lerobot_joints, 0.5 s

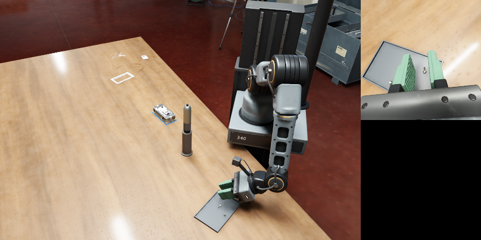R joints -12 48 116 -73 62 -18, 447 -78 49, 6 -86 -51, -100 -8 1, 24. Torso joints 474. Base. Camera 1202 -32 934, -76 -20 -61, -25 97 0
{"j1.pos": -12.3, "j2.pos": 48.2, "j3.pos": 116.1, "j4.pos": -72.9, "j5.pos": 62.1, "j6.pos": -17.8, "grip.pos": 26, "t1.pos": 474.1, "forward.pos": 0.0, "left.pos": 0.0, "turn_left.pos": 0.0}

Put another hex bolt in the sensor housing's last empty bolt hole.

{"j1.pos": -12.2, "j2.pos": 49.6, "j3.pos": 115.3, "j4.pos": -72.9, "j5.pos": 61.8, "j6.pos": -17.1, "grip.pos": 22, "t1.pos": 474.0, "forward.pos": 0.0, "left.pos": 0.0, "turn_left.pos": 0.0}
